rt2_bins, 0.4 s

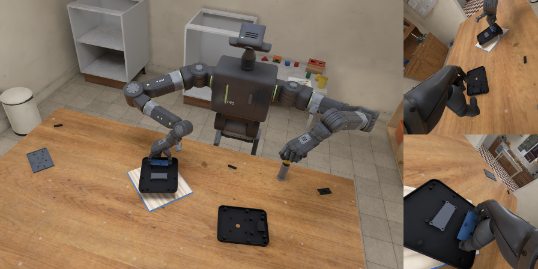R 381 -295 83, 1 0 -100, 32 -95 1, 53, tips 15 0 124, 15 92 126, 6 44 68, -10 41 61, -22 40 55. L 380 271 293, 0 0 -100, -50 87 0, 25, tips 17 -19 107, 16 -74 108, 7 -44 74, -10 -40 66, -22 -39 59. Base. Camera 1323 106 1126, -75 -17 -65, -27 96 7

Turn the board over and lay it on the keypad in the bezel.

0 127 128 119 128 130 128 153 128 128 128 128 128 128 128 128 128 128 128 128 128 128 128 128 128 128 128 128 128 188 128 128 128 128 128 128 128 128 128 128 128 128 128 128 128 128 128 128
